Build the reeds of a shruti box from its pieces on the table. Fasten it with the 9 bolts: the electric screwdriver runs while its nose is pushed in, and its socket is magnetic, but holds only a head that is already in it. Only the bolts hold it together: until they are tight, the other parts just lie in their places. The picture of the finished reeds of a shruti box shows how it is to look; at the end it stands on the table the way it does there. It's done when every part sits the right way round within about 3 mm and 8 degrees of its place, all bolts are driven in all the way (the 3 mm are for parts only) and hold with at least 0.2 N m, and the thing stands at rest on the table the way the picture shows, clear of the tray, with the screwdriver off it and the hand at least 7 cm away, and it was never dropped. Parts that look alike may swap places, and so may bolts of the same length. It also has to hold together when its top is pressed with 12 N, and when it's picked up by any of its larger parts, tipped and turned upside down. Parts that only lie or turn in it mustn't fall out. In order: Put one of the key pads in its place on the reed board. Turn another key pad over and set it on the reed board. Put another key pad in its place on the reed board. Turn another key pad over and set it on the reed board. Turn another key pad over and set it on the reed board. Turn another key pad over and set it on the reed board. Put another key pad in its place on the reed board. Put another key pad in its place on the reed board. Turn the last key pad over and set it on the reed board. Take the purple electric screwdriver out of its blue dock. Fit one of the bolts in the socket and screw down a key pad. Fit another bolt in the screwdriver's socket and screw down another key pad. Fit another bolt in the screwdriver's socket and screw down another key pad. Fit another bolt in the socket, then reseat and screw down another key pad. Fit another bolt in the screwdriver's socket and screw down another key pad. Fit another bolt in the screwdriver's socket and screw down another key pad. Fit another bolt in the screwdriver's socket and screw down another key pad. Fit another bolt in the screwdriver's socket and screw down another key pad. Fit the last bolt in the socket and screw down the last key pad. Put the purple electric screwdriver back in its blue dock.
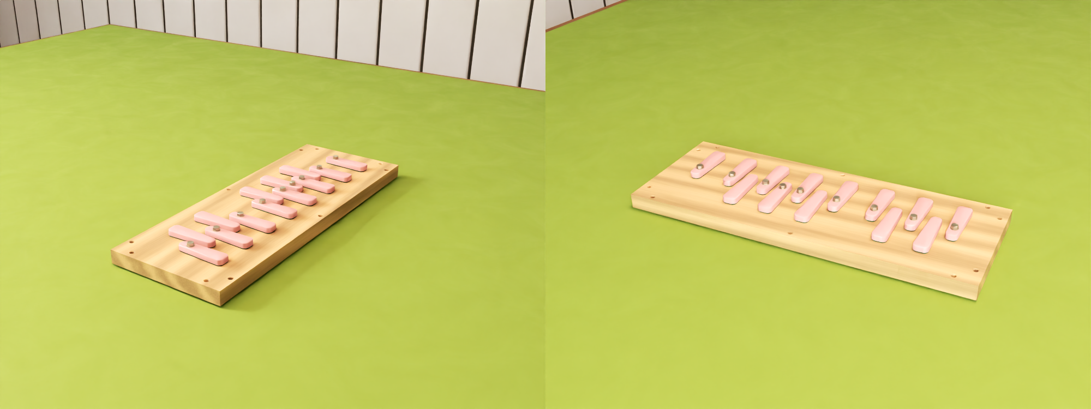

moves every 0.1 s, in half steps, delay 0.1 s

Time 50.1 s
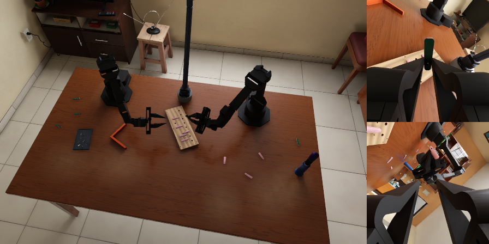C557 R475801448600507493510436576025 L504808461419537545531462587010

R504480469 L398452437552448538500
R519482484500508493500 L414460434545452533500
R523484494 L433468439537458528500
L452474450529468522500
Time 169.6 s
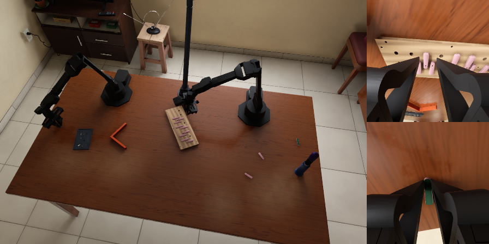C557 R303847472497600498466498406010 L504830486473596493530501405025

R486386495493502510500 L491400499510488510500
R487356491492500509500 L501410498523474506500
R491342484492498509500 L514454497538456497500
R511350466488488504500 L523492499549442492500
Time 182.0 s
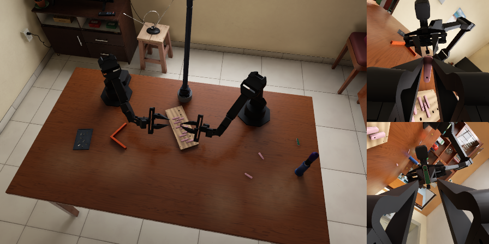C557 R480803453599511495512428568028 L498802447405509529521448583011

R431508579512462557500 L473518624427568503500
R415518563511470566500 L481526616428568506500
R398522546509482572500 L491530605431568508500
R384520532504490576503 L498532598432568511500
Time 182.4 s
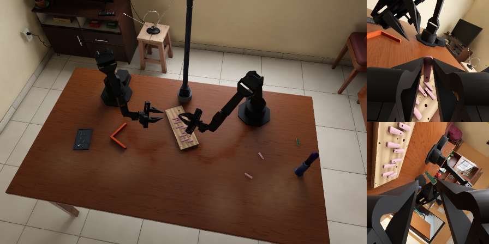C557 R470809467589541518522425562028 L494807467421526555552481583011

R369516514499500579500 L503534592432568511500
R356512498494508583496 L505534584432568514500
R350504482489516583500 L507534575434570515500
R346496469483524581500 L508532566435570516500
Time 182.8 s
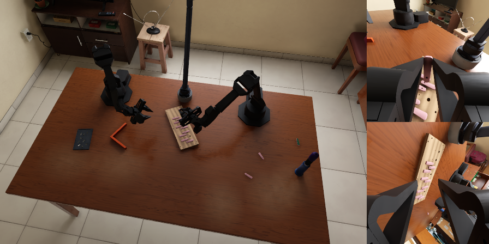C557 R449815471562575522554439558027 L496815481442546568579511560011

R349486462479530576500 L509530554437572517500
R351476458475534572500 L510528546437572517500
R363466459473534564500 L510526538439574519500
R379460461473530554500 L507522532440574517500
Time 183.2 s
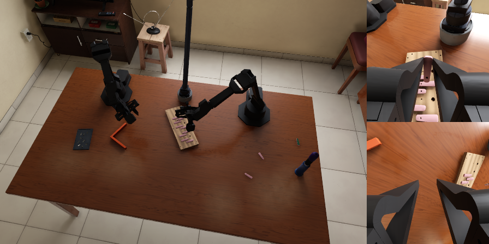C557 R426817467527596510583472549027 L498822490465566567593531518011

R405458466476524539500 L503520527441574518500
R429460473479518527500 L499516519441574518500
R451466479483514518500 L494512513441574518500
R470470484486510510500 L490508508441576518500
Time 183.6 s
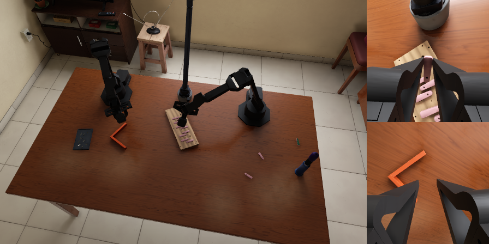C557 R411814463505600499592496539027 L500828494485583553588536469011

R483474486 L484502501441576518500
L480494498441576518500
L475486495443574516500
L468480493444574515500
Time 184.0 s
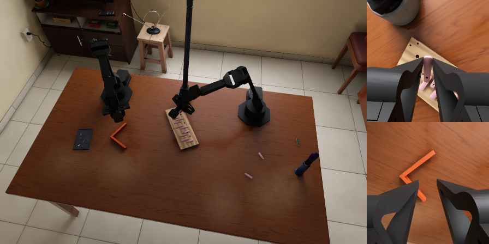C557 R409813463501600497593500537027 L499830494495596529563525426011

R497478491491502499500 L470494494450564512500
L475516495460550509500
L479530495473532508500
L483532496
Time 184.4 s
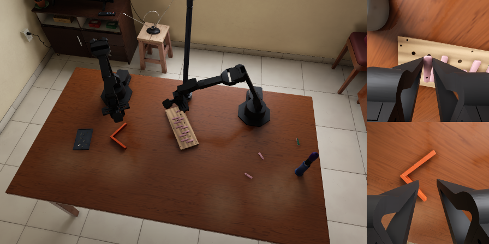C557 R408813463501600496593501537027 L496832493497600505533505406011

L489526498
L494518501498504503500
L496506502
hold
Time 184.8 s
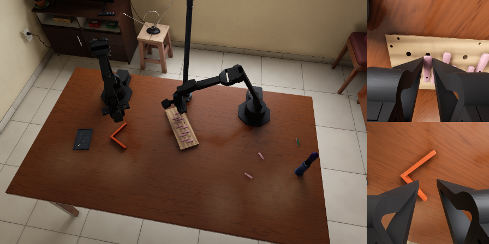C557 R408813463501600496593501537027 L495838493496600501529502404011

L496494502
hold
hold
hold
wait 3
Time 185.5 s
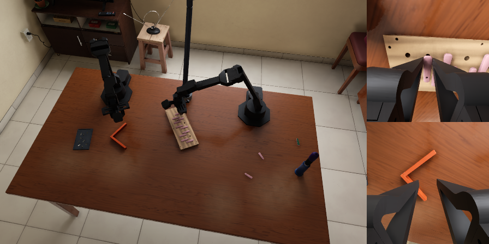C557 R408813463501600496593501537027 L495838493496600501529502404011

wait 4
L496494502
L496500502501498503500
L497506501
L499506502502496501500
L497504501
L497498501
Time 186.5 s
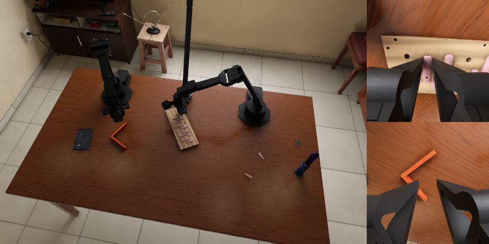C557 R408813462501600496593501537027 L495840493496600501530502405011

hold
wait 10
L497492498
L497494498
L497496498
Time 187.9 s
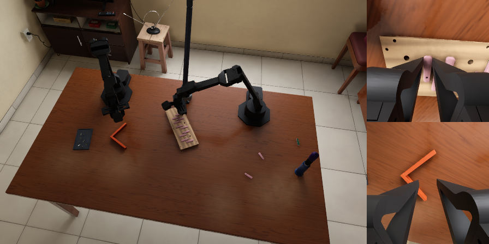C557 R408813462501600496593501537027 L495841493496600501530502405011

L498498496
hold
L498498496
hold
